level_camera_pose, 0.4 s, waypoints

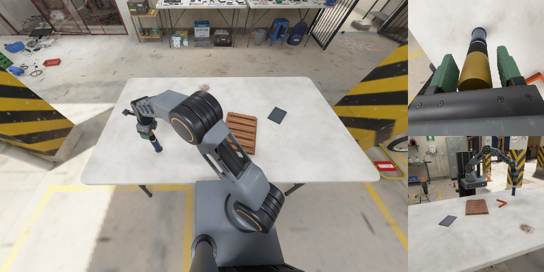R -292 579 409, -24 97 3, 14 0 99, 59. Base. Camera 773, 0 83 55, 100 0 0
R427645352476597503514500599059 B500500500

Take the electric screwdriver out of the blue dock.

R427645352476597503514500599013
